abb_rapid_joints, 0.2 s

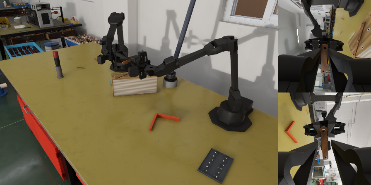R joints 37 10 111 111 62 -36, 348 -47 257, -3 100 1, 3 -1 100, 26. L joints 48 15 103 117 49 -37, 329 -28 257, 0 -100 -1, -2 1 -100, 12. Camera 1002 781 664, -58 -64 -50, -74 67 1
T_ROB_R: MoveAbsJ [36.7,10.4,111.4,110.6,61.5,-35.8], vmax, fine, tool0;
T_ROB_R: g_MoveTo 25.8;
T_ROB_L: MoveAbsJ [47.6,14.9,103.4,116.6,49.1,-37.0], vmax, fine, tool0;
T_ROB_L: g_MoveTo 12.0;

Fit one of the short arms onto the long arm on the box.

T_ROB_R: MoveAbsJ [36.7,10.5,111.4,110.6,61.7,-35.8], vmax, fine, tool0;
T_ROB_R: g_MoveTo 11.4;
T_ROB_L: g_MoveTo 8.5;
